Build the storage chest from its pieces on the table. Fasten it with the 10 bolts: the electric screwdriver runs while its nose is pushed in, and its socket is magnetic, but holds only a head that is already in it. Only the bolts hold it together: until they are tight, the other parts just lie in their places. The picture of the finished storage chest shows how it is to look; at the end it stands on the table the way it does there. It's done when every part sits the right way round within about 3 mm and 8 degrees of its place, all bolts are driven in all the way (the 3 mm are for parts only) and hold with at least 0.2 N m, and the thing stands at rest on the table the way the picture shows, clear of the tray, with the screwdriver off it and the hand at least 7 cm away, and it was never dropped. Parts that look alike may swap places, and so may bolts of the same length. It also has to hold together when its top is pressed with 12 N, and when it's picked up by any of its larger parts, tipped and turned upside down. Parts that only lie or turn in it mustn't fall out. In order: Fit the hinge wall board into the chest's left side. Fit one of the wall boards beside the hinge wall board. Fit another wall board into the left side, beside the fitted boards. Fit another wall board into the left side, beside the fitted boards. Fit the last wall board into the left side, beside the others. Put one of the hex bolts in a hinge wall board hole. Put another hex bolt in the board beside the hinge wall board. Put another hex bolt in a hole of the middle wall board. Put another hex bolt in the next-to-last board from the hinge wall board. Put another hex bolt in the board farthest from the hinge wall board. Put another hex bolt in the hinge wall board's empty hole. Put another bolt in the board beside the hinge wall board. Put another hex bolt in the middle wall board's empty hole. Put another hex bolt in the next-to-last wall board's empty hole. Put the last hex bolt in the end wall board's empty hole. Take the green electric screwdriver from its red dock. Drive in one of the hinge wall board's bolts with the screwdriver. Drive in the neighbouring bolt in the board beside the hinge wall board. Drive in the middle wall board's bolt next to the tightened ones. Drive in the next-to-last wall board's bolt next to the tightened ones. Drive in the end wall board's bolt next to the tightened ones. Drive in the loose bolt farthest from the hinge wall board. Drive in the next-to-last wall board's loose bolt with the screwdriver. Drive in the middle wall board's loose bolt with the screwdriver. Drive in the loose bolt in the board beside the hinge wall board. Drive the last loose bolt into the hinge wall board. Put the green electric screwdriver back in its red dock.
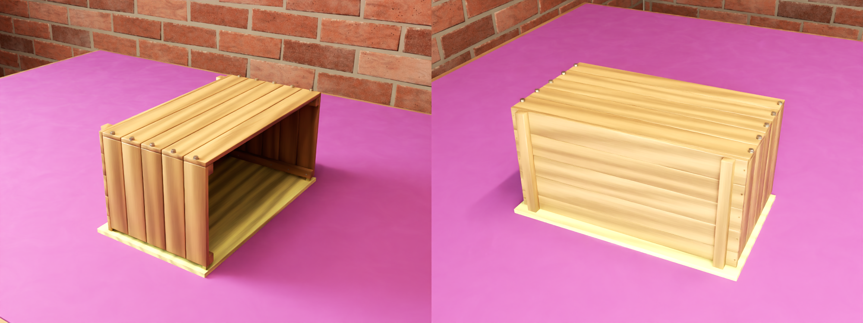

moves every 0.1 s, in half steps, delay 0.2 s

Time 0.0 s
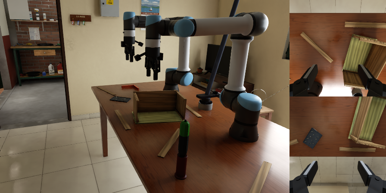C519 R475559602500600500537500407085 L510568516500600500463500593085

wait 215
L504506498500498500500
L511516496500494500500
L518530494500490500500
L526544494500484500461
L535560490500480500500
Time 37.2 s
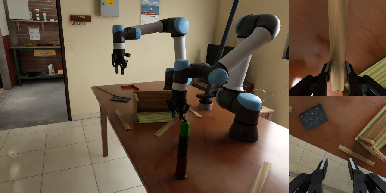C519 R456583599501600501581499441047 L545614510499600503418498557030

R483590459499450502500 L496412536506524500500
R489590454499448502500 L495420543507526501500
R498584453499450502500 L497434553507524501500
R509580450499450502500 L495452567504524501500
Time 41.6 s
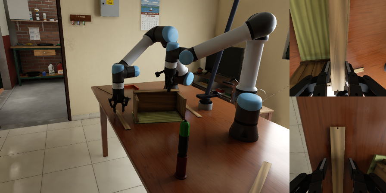C519 R459638572501600500594499533046 L541602582498598519483481597030

L500506500
hold
hold
L500502500
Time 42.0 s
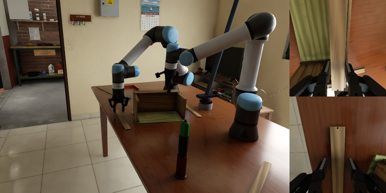C519 R459638572501600500594499533046 L540603582497598519483481597030

hold
hold
hold
hold
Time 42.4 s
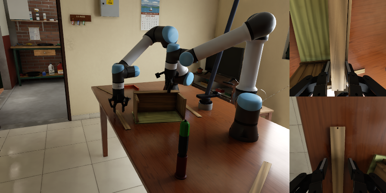C519 R459638572501600500594499533046 L541604582497598519483481597030

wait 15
L500502500501500498514
L500502500501500498508
L500500500
hold
hold
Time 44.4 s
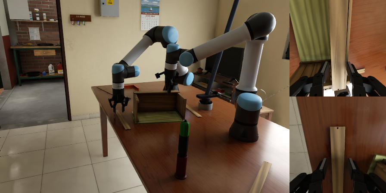C519 R459638572501600500594499533046 L541604582498598519483481597038

hold
L500498500
hold
L500498500
hold
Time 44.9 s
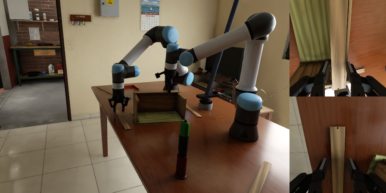C519 R459638572501600500594499533046 L541603582498598519483481597038

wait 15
L500500503
L500498503
L499498504
L499498504
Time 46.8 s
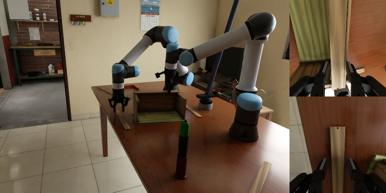C519 R459638572501600500594499533046 L541603582498598519483481597038

L500498503
hold
L499500502
hold
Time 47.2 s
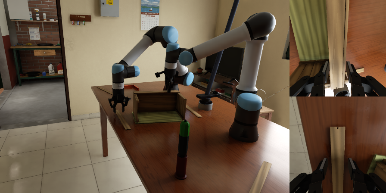C519 R459638572501600500594499533046 L540603583498598519483481597038

hold
L502500501
hold
hold
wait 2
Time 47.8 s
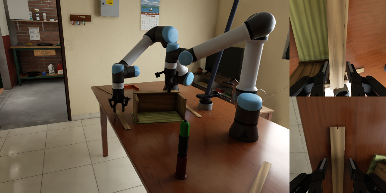C519 R459638572501600500594499533046 L540603583498598519483481597039

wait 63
R500504500
R500508497500498500500
R500510497
R501508498
R500508500
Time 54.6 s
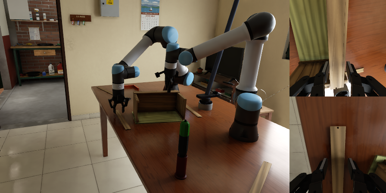C519 R459640571501600500594499534047 L540603583498598519483481597039

R500508500
R500508500
R500506500 L499500502
R500504500
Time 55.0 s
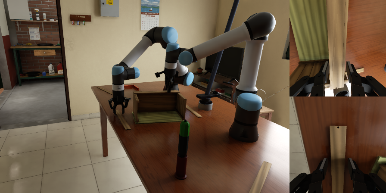C519 R459641571501600500594499534046 L540603583498598519483481597039

R500502500
R500502500
R500502500500500500478
hold
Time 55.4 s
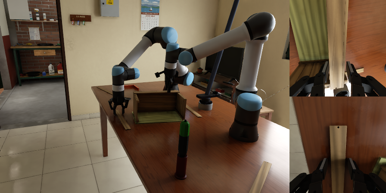C519 R459642571501600500594499534046 L540603583498598519483481597039

hold
hold
hold
hold
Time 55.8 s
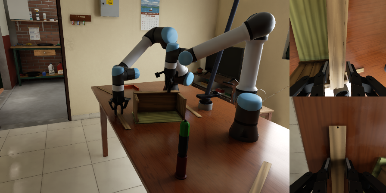C519 R459642571500600500594500534031 L540603583498598519483481597039

R502502501501500498490
hold
hold
hold
hold
